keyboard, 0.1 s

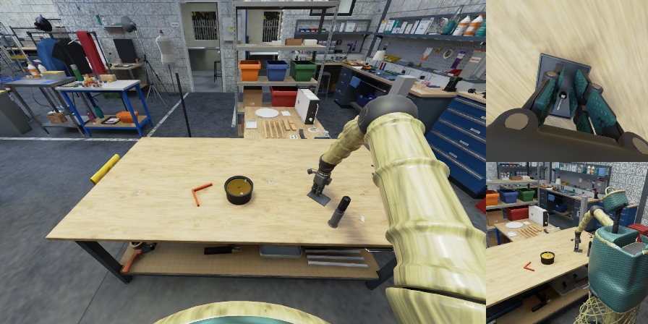R 443 780 713, 0 100 0, 76 0 65, 19. Base. Camera 807, 0 61 79, 100 0 0

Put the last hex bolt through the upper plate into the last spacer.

> d1 f1
